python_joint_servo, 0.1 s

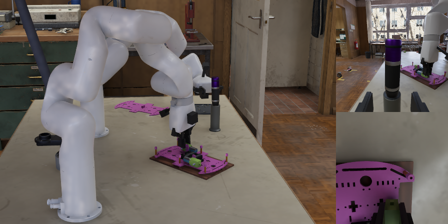R joints 39 20 10 123 -3 30 -83, 404 62 61, 6 11 -99, 74 67 12, 18. L joints -19 51 -23 92 77 120 -149, 554 404 145, 11 -99 0, -99 -11 -1, 52. Camera 208 -1636 709, 8 95 -30, 100 -8 0
right.servo_j([0.676, 0.356, 0.169, 2.152, -0.051, 0.519, -1.443])
right.gripper.move(0.018)
left.servo_j([-0.339, 0.886, -0.399, 1.613, 1.342, 2.100, -2.602])
left.gripper.move(0.052)

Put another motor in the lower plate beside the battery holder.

right.servo_j([0.674, 0.357, 0.170, 2.157, -0.050, 0.515, -1.446])
right.gripper.move(0.008)
